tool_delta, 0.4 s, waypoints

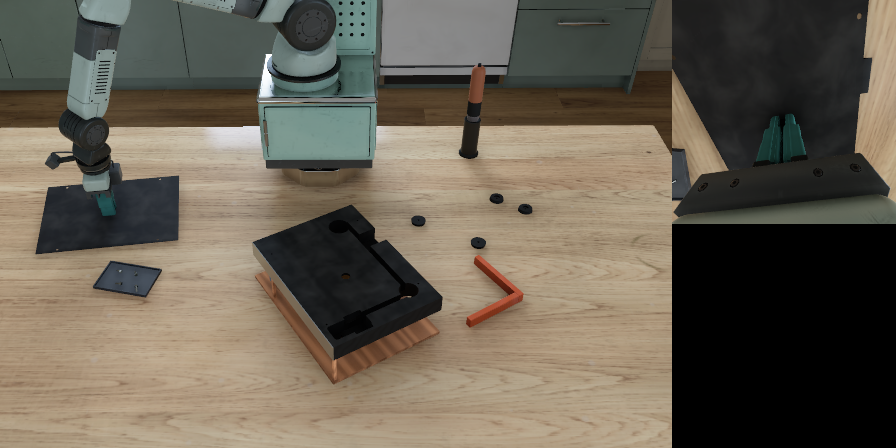R -513 1005 1262, -2 99 11, -14 -11 98, 7. Camera 1033, -1 64 77, 100 1 0

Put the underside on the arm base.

R495501458500499501493
